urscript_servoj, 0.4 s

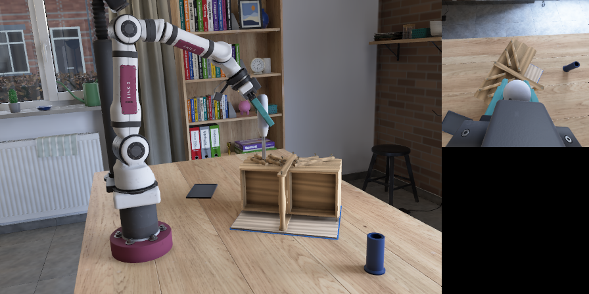R joints -15 -2 113 -32 46 25, 412 55 314, 54 -8 -84, -17 -99 -1, 34. Camera -18 -1036 523, 24 94 -23, 96 -26 -6
servoj([-0.2599, -0.0400, 1.9808, -0.5558, 0.8018, 0.4328])
rq_move(148)

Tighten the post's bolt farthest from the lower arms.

servoj([0.0343, -0.0567, 2.0029, -0.3144, 0.7210, 0.0369])
rq_move(253)
